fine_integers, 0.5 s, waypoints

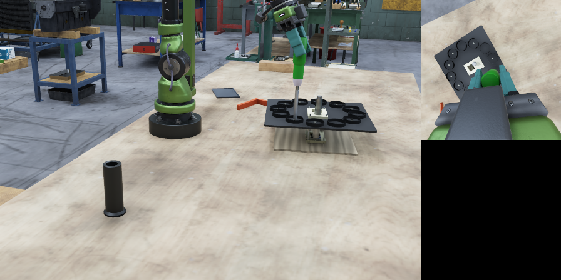R 395 -40 292, 45 -7 -89, -18 -98 -1, 38. Camera 563 -1418 504, -28 90 -33, 95 30 1
39539,-4040,29156,30093,-2704,7224,3824

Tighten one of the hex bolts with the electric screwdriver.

39470,-3974,28268,30096,-2707,7176,2825
